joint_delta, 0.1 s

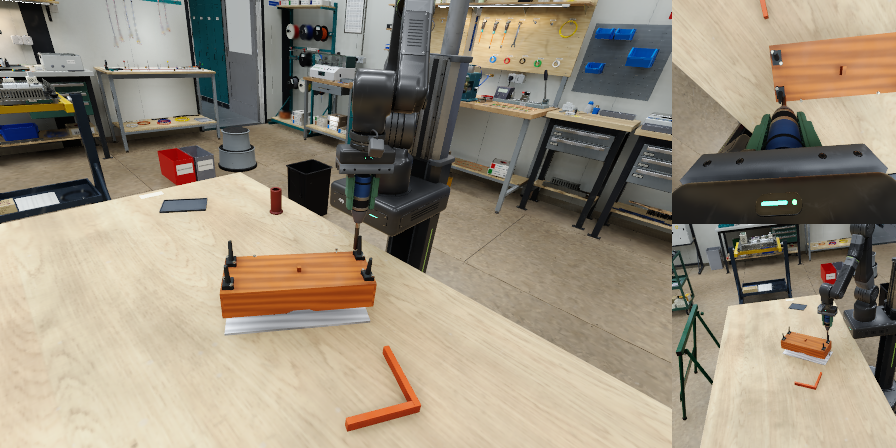R joints -39 21 116 0 43 -17, 344 148 250, 0 1 -100, 83 -56 0, 36. Torso joints 533. Base. Camera 857 570 552, -64 -61 -48, -71 70 7

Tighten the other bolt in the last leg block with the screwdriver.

R499503502499496501490 B500500500
